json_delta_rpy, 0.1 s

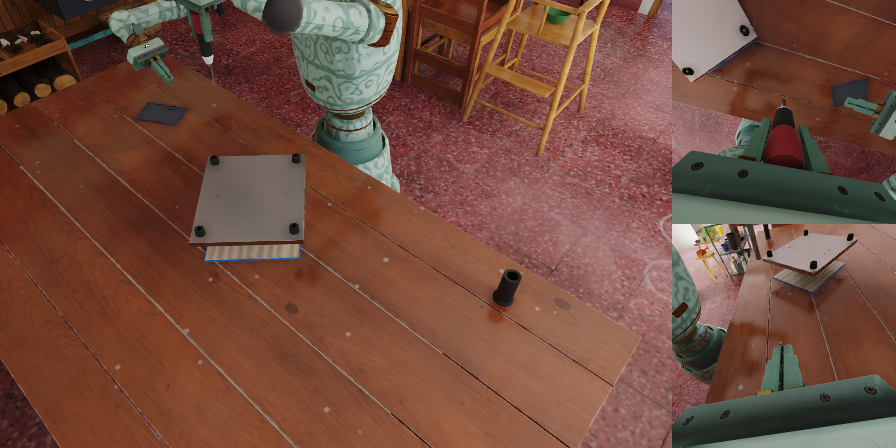R 559 -164 161, -22 79 -57, 95 30 5, 2. L 486 14 356, 0 0 -100, 25 -97 0, 37. Base. Camera 896 1224 972, -38 -56 -74, -82 57 -1

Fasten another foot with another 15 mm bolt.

{"right": {"position": {"x": -9.7, "y": 19.6, "z": 1.6}, "rotation": {"roll": 6.7, "pitch": 2.5, "yaw": -0.2}, "grip": 0.05}, "left": {"position": {"x": 1.9, "y": -7.2, "z": -0.3}, "grip": 0.00}}
